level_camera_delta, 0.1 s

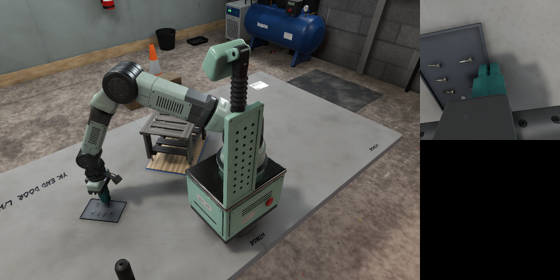R -423 869 754, 1 100 1, 13 -1 99, 3. Camera 1644, -1 61 79, 100 2 0

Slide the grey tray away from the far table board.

R491501484499498501498
